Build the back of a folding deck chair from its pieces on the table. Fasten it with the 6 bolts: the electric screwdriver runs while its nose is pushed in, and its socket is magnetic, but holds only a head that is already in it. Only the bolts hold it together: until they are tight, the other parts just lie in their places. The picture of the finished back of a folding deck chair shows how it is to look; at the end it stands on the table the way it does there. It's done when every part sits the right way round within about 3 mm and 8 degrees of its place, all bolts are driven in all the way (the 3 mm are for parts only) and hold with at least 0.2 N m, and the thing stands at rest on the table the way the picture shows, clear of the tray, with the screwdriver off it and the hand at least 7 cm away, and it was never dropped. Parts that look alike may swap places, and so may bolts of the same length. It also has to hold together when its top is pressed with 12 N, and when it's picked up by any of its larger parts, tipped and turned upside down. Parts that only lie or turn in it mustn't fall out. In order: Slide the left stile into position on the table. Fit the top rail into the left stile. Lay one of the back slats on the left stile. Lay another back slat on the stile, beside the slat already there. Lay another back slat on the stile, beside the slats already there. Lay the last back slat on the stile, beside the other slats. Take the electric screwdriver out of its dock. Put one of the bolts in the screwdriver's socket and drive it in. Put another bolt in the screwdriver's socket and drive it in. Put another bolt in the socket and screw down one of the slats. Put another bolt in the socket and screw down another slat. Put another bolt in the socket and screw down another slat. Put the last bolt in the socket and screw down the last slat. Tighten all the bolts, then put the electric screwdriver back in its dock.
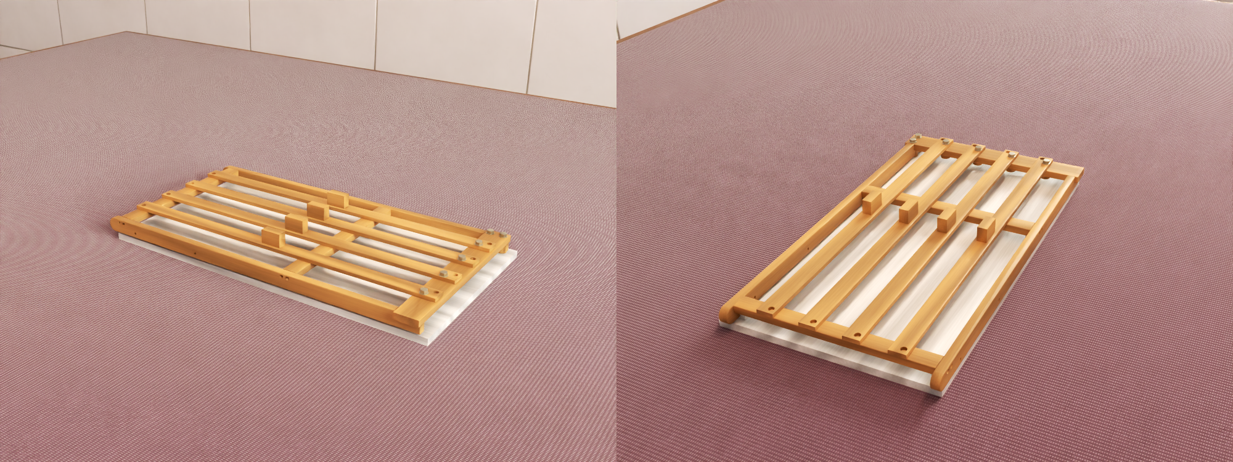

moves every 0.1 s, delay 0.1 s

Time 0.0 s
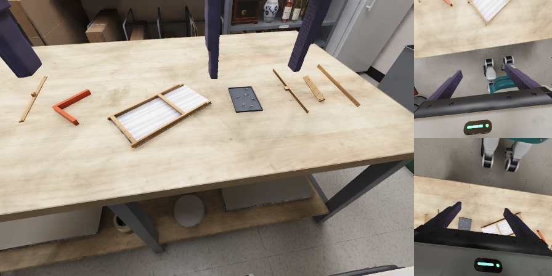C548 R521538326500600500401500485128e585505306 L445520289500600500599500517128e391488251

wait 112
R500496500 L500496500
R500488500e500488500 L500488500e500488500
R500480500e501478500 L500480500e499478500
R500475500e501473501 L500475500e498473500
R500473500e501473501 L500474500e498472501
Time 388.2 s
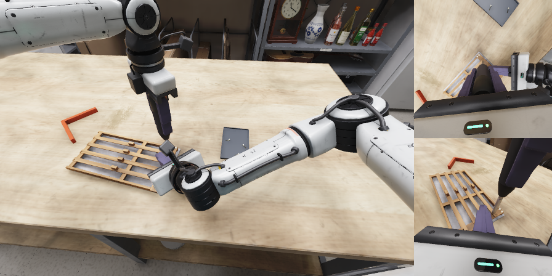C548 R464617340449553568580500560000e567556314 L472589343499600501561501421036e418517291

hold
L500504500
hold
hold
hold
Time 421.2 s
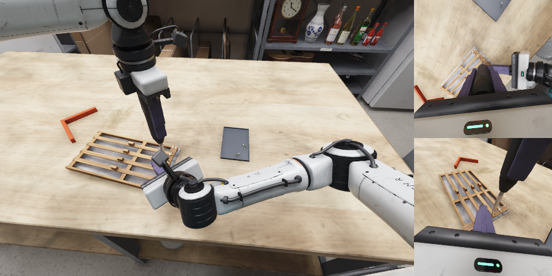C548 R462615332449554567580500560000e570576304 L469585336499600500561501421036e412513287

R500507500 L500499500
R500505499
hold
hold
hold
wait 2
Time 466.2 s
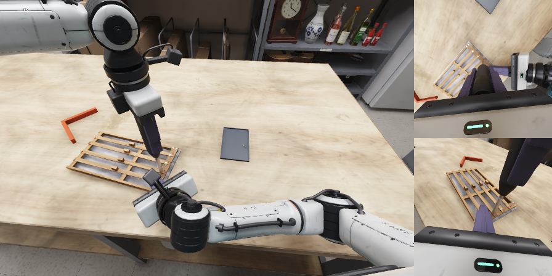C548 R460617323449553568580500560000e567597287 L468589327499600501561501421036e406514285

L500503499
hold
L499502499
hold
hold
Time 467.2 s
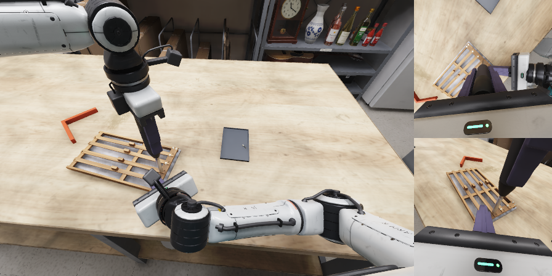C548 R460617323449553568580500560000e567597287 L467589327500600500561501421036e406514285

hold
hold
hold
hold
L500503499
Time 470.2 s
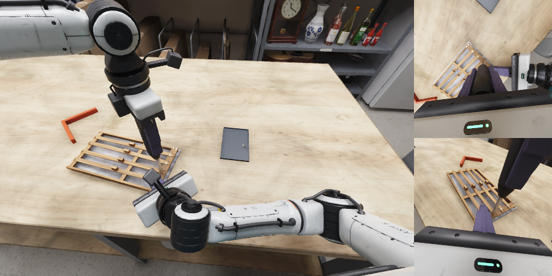C548 R460617323449553568580500560000e567597287 L467590327500600501561501421036e406515285

hold
hold
L500503500
hold
hold
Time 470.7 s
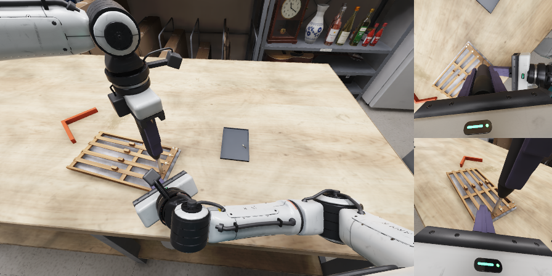C548 R460617323449553568580500560000e567597287 L467590327499600501561501421036e406515285

L499503499
hold
L500503500
L500503500
hold
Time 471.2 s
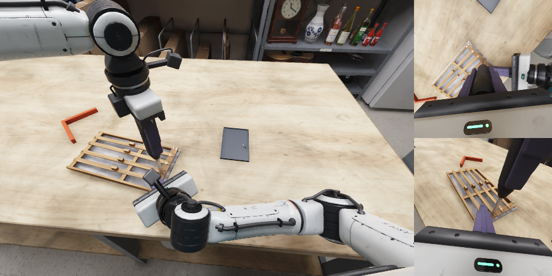C548 R460617323449553568580500560000e567597287 L467590327500600501562501421036e406515285

hold
hold
hold
hold
hold
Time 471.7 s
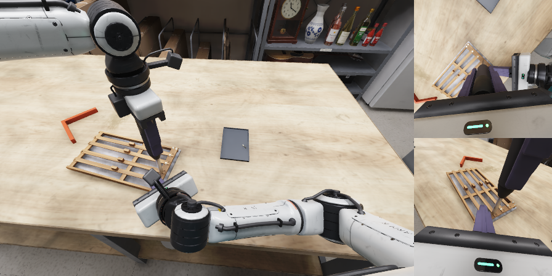C548 R460617323449553568580500560000e567597287 L467590327499600501561501421036e406515285

hold
hold
hold
hold
hold
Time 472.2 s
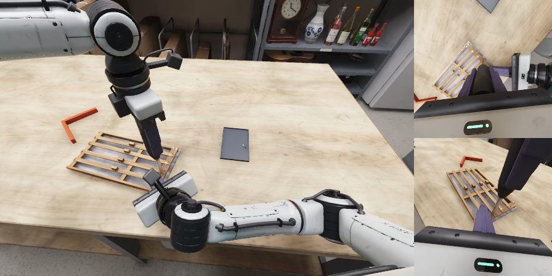C548 R460617323449553568580500560000e567597287 L467590327499600501561501421036e406515285

hold
hold
hold
hold
hold
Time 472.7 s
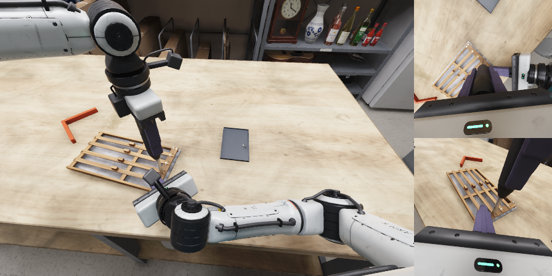C548 R460617323449553568580500560000e567597287 L467590327499600501561501421036e406515285

hold
hold
hold
hold
hold
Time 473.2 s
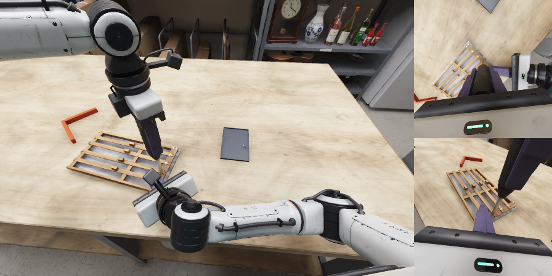C548 R460617323449553568580500560000e567597287 L467590327499600501561501421036e406515285

hold
hold
hold
hold
hold
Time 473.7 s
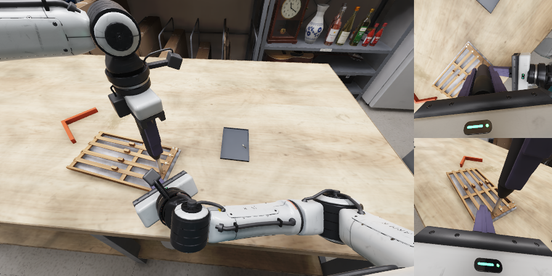C548 R460617323449553568580500560000e567597287 L467590327499600501561501421036e406515285

hold
hold
hold
hold
hold
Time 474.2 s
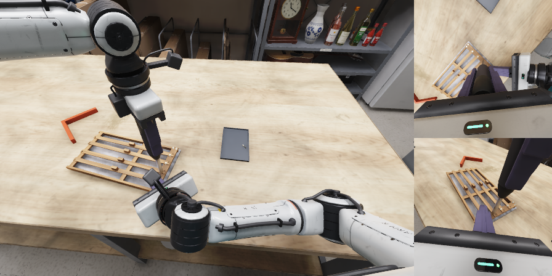C548 R460617323449553568580500560000e567597287 L467590327499600501561501421036e406515285

hold
hold
hold
hold
hold
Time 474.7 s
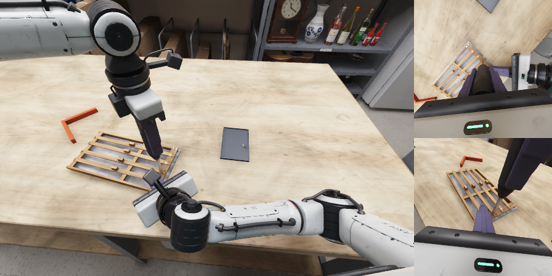C548 R460617323449553568580500560000e567597287 L467590327499600501561501421036e406515285

hold
hold
hold
hold
hold
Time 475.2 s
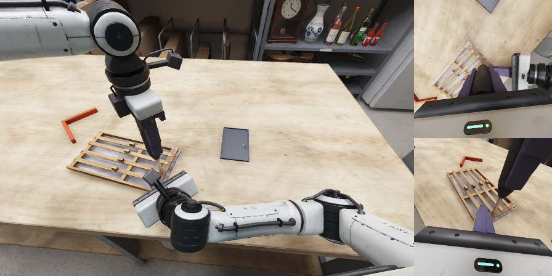C548 R460617323449553568580500560000e567597287 L467590327499600501561501421036e406515285

hold
hold
hold
hold
hold
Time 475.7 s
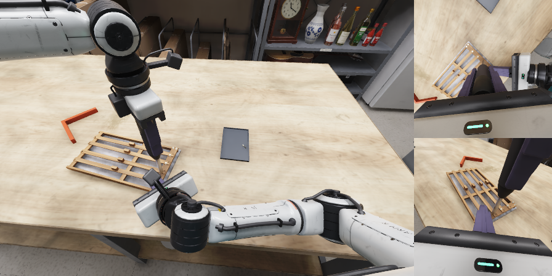C548 R460617323449553568580500560000e567597287 L467590327499600501561501421036e406515285

hold
hold
hold
hold
hold
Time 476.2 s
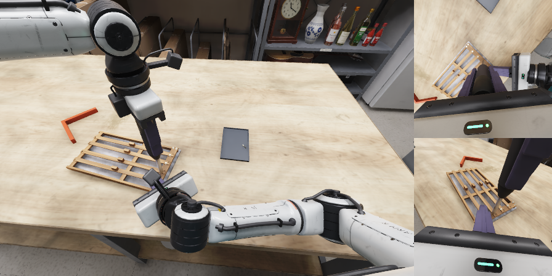C548 R460617323449553568580500560000e567597287 L467590327499600501561501421036e406515285

hold
L500501499
L500498499
L500495500
L499491500e501494498
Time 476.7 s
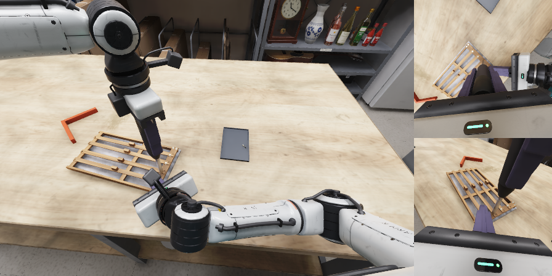C548 R460617323449553567580500560000e567597287 L467590327499600501561501421036e406515285

L499484500
L500477499
L501476500
L501478501
R502503500 L501482501
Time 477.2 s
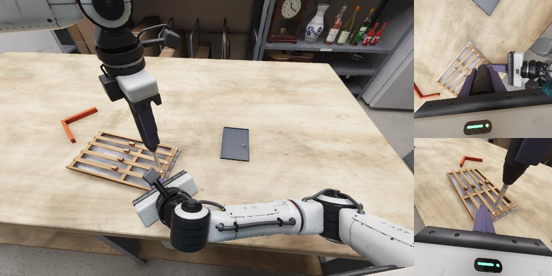C548 R460616323449553567580500560000e567596287 L467579327499600500561501421036e407510283

R503499501 L501486500
R506494503 L501489500
R509487505498502501500 L501490500e502493498
R511484506495507504500 L501490500
R515488508489516510500 L502489500
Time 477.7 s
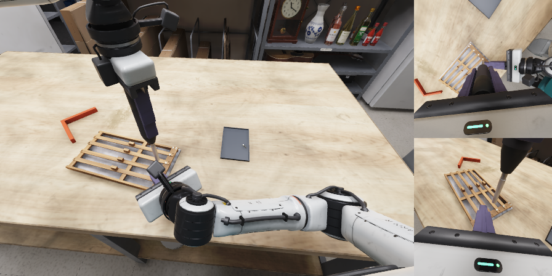C548 R463612325451555568582504556000e569595288 L468573327499600500561501421036e408507282

R518494509483525516500 L502490500
R521499509479532520500 L501490500
R522502509477535522500 L501490500
R522503509476536523500e478517473 L501489500
R522503508476536522506 L501489500
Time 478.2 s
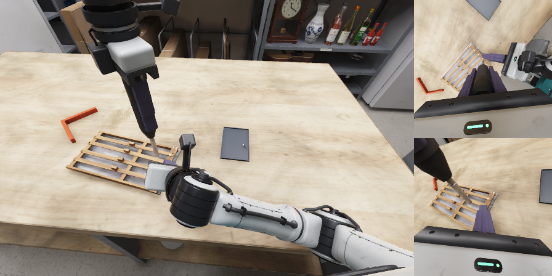C548 R474611330468567567587549493000e561604277 L469568327499600500561501421036e409505282

R522503508476536522500 L501489499
R521502508477537522507 L501489499
R520502508478537521500 L501489500
R519501508480538520500 L501489500
R520501508483540518500e475497492 L501490500
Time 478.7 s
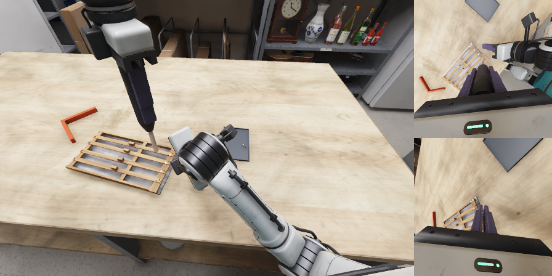C548 R486612334478582553531557424004e546607267 L469562327499600500561501421036e410503282

R518501507487537514500e486495502 L501491500
R510500505493521508500e507495516 L501494500
R503499502e523494526
Re529491530
R500499500500500500500e529487531
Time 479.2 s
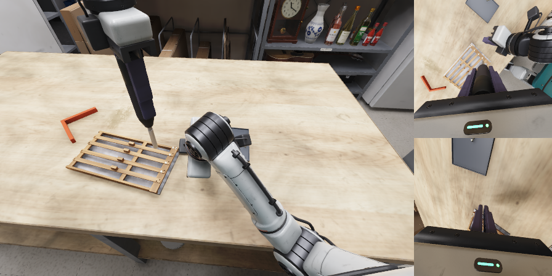C548 R491612337484586549496549413004e551604275 L469560327499600500561501421036e411502281

R500500500e528484530
Re527482529
Re525479528
Re523477527
Re521474526
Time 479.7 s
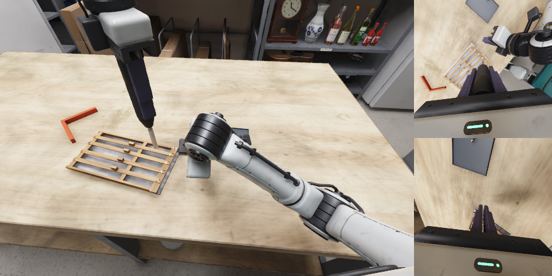C548 R491612337484586549495549413004e565593291 L469560327499600500561501421036e411502282

Re519472526
Re517469524
Re515467522
Re513466521
Re511465520
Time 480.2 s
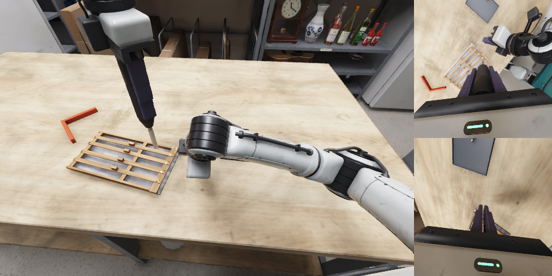C548 R491612337484586549495549413004e573580302 L470561327499600500561501421036e411502282

Re509463518
Re506461516
Re504461514
Re501460512
R501500500499502500500e499462510
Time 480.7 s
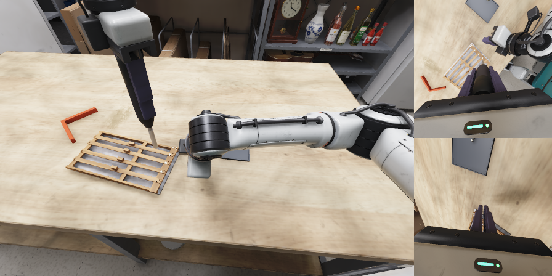C548 R491612337484586549495549413004e577555312 L469560327499600500561501421036e411502282

R509500503495517504500e498480505 L500495499
R517500507491535509500 L501491499
R522501508490545511500 L502489500
R522501507490547511504e499510498 L502489500
R521501507490546511500 L505492500
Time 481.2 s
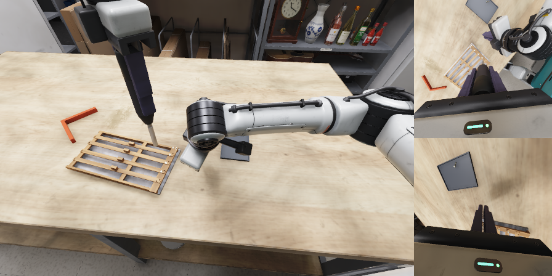C548 R500612340499591541437531429004e576554313 L470557327499600500561500421036e412500281

R521501507490546511500 L510496499
R521501507490547510500 L514501499e510497502
R521500507492547509503 L516503499
R520500507496547507500e501503499 L510502499
R521500508499547504500e501492502 L504501499
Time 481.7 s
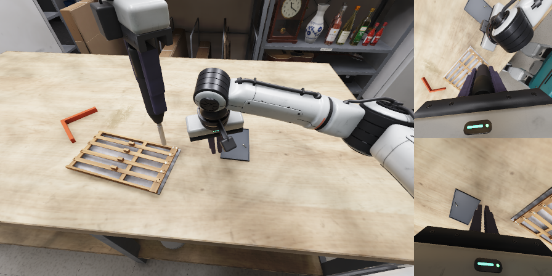C548 R511613344509597522400509503008e577558312 L476557326499600500561501421036e416499283

R521498509501548501500e499484505
R521498509503548499500e496479506
R522499508504548497500e493476506
R522499507505549496505e492475506 L500498500
R521499507505549496500e491479505
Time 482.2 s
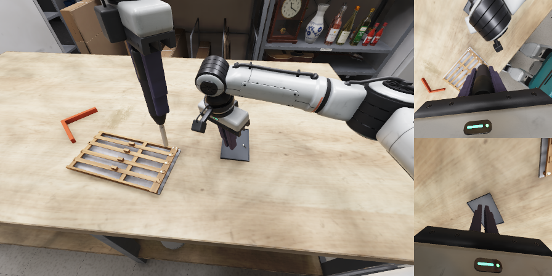C548 R523612348527596510443508582008e575547315 L476557326499600500561501421036e416499283

R521499507505549496503e492486503
R521498506505548496500
R520500506504547496500
R518506506503538497500
R516511507503526497500e500504499
